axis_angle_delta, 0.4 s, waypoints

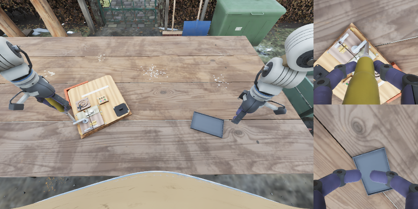R 339 -319 117, -1 0 -100, -77 64 0, 11, tips 0 -14 130, 0 13 131. L 358 369 158, 0 -1 -100, 18 98 -1, 22, tips 0 19 145, 0 -20 146. Base. Head 0 57. Camera 92 0 591, 54 0 -84, 0 -100 0

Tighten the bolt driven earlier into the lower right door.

right position: 0.0 0.0 0.0; gripper: 1.1; index: 0.0 0.0 0.0
left position: 0.0 -0.3 -0.3; gripper: 0.7; thumb: 0.0 -3.0 -1.5; index: 0.0 4.5 -2.9
